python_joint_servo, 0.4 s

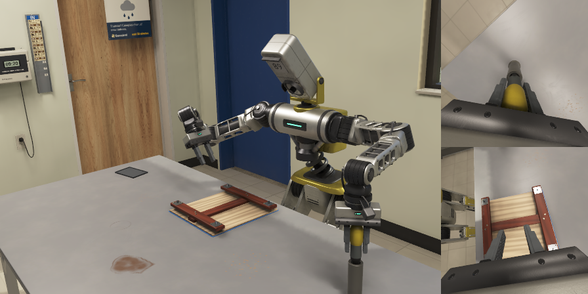R joints 40 56 -17 114 -76 101 -42, 379 -221 963, 0 58 -82, 100 0 0, 40. L joints 113 62 -122 57 -76 85 30, 482 540 917, 2 1 -100, 62 -79 0, 34. Torso joints 338. Base. Camera 1418 1157 1529, -60 -75 -29, -77 64 -5
right.servo_j([0.704, 0.985, -0.297, 1.989, -1.334, 1.757, -0.738])
right.gripper.move(0.040)
left.servo_j([1.969, 1.083, -2.134, 1.003, -1.320, 1.482, 0.526])
left.gripper.move(0.034)
torso.move(0.338)
base.move(0.000, 0.000, 0.000)

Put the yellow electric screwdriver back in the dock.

right.servo_j([0.704, 0.985, -0.296, 1.989, -1.333, 1.757, -0.738])
left.servo_j([1.959, 1.084, -2.133, 1.005, -1.317, 1.474, 0.526])
left.gripper.move(0.000)
